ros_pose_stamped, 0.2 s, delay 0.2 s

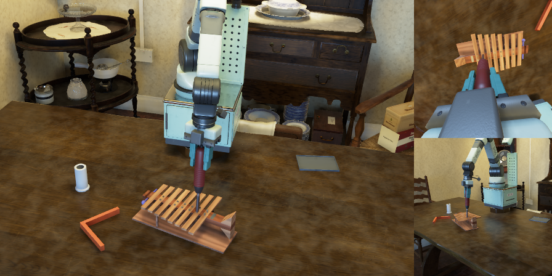R 450 88 233, 11 -2 -99, -24 -97 -1, 32. Camera 1684 339 1072, -84 -16 -51, -21 98 4
pose: {position: {x: 0.4504, y: 0.0879, z: 0.2332}, orientation: {x: 0.991, y: -0.123, z: 0.058, w: 0.003}}
gripper: {position: 0.0322}

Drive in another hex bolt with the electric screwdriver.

pose: {position: {x: 0.4495, y: 0.0880, z: 0.2342}, orientation: {x: 0.991, y: -0.124, z: 0.053, w: 0.003}}
gripper: {position: 0.0000}
